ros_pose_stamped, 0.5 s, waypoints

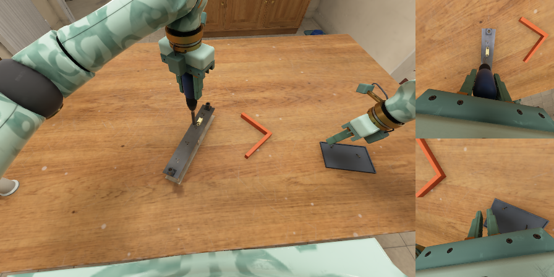R 420 -409 70, 14 25 -96, 36 -91 -19, 11. L 520 9 205, 0 0 -100, -61 -79 0, 37. Base. Camera 172 -6 515, 54 -5 -84, -8 -100 0
right_pose: {position: {x: 0.4202, y: -0.4093, z: 0.0697}, orientation: {x: -0.973, y: -0.176, z: -0.094, w: 0.114}}
right_gripper: {position: 0.0106}
left_pose: {position: {x: 0.5200, y: 0.0085, z: 0.2050}, orientation: {x: -0.946, y: 0.324, z: 0.000, w: 0.001}}
left_gripper: {position: 0.0367}
base: {forward: 0.0000, left: 0.0000, turn_left: 0.000}

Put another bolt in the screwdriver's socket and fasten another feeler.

right_pose: {position: {x: 0.3999, y: -0.5096, z: 0.0436}, orientation: {x: -0.998, y: -0.066, z: -0.007, w: 0.013}}
left_pose: {position: {x: 0.5202, y: 0.0085, z: 0.2058}, orientation: {x: -0.946, y: 0.324, z: 0.000, w: 0.001}}
left_gripper: {position: 0.0267}
base: {forward: 0.0002, left: -0.0002, turn_left: 0.000}
